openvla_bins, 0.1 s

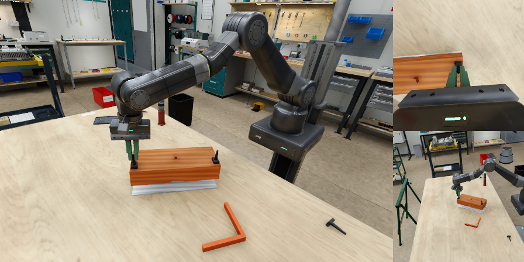R -203 79 638, -9 88 47, -98 2 -21, 7. Base. Camera 552, 7 -88 -48

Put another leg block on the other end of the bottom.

128 129 128 128 128 128 0 128 128 128
